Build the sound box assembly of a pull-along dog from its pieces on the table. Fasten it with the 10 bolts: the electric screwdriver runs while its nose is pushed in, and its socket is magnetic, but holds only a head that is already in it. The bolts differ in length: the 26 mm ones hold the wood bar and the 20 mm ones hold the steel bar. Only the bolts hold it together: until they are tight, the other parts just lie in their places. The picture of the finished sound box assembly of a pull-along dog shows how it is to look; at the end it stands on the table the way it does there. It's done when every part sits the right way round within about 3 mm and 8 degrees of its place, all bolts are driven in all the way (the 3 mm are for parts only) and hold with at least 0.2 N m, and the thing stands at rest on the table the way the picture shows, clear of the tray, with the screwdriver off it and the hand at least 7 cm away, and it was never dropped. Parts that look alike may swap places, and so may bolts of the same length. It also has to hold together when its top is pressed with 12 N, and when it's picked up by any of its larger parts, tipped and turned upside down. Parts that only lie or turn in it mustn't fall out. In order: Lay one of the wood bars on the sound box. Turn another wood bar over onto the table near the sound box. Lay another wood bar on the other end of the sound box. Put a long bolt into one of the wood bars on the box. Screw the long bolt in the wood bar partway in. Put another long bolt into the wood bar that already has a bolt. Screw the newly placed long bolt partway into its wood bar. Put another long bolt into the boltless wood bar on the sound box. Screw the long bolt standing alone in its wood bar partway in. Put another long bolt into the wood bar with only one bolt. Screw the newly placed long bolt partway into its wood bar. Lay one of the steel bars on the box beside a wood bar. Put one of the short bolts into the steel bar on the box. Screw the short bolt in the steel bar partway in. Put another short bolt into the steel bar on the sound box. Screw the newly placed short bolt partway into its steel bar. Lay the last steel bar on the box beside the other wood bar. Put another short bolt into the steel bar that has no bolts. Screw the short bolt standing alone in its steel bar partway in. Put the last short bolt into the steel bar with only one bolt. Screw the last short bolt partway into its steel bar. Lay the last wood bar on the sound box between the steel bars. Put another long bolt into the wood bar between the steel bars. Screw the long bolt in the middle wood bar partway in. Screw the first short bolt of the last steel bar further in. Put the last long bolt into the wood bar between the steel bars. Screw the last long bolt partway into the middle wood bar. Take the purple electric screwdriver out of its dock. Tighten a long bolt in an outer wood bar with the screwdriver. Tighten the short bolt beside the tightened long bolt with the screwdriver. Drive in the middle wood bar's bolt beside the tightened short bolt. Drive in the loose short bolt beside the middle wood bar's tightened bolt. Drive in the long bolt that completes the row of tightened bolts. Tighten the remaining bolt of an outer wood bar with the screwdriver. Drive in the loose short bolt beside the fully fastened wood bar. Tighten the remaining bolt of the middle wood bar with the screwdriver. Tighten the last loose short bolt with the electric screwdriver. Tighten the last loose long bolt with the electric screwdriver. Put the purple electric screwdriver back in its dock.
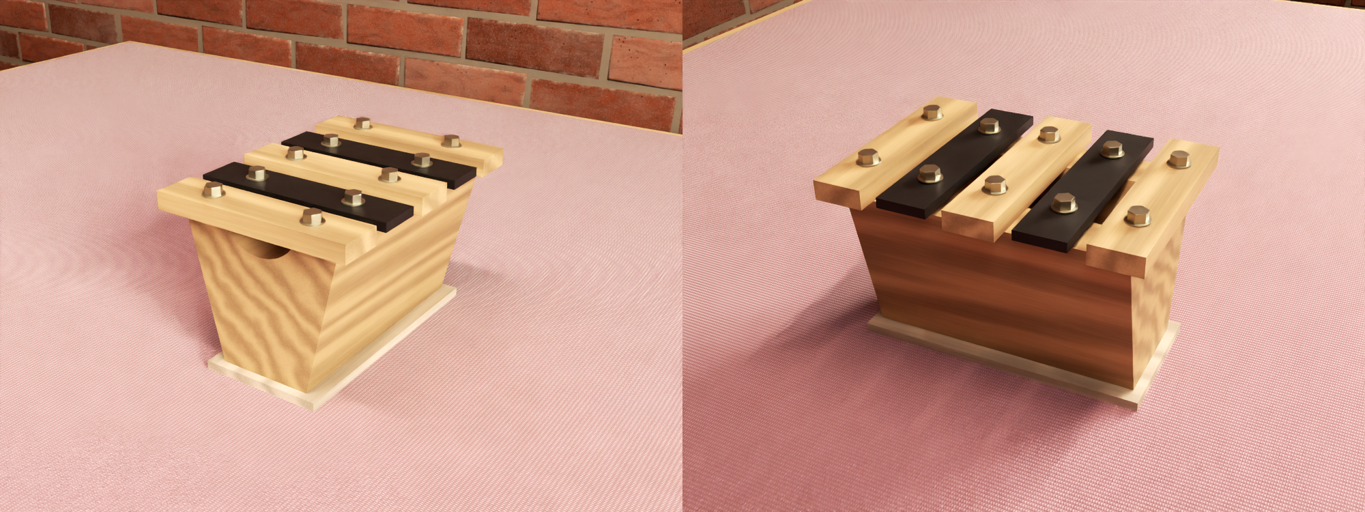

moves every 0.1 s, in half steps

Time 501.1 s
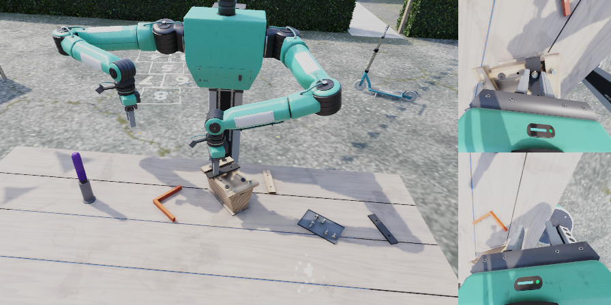C537 R411665519501600500456500590046e340605580 L496693482500600500476500597022e585611483

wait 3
L502498502500500500503
hold
hold
L502496500500470502500
L502496500500426502500
